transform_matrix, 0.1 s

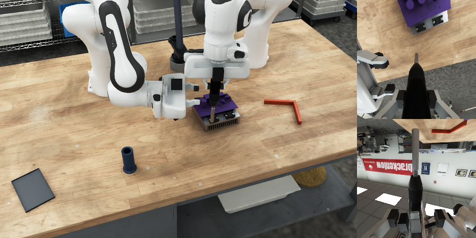R 505 -110 234, 31 95 0, -95 31 0, 56. L 526 -53 274, 10 -3 -99, 31 95 0, 33. Camera 1307 -427 917, -70 22 -68, 30 95 0
right matrix: 0.002 -0.951 0.308 0.505 -0.004 0.308 0.951 -0.110 -1.000 -0.003 -0.004 0.234; gripper: 0.056
left matrix: -0.946 0.309 0.096 0.526 0.308 0.951 -0.034 -0.053 -0.102 -0.002 -0.995 0.274; gripper: 0.033

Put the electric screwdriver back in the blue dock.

right matrix: 0.002 -0.952 0.308 0.504 -0.004 0.308 0.952 -0.110 -1.000 -0.003 -0.003 0.234
left matrix: -0.946 0.310 0.097 0.526 0.308 0.951 -0.034 -0.053 -0.102 -0.002 -0.995 0.276; gripper: 0.000
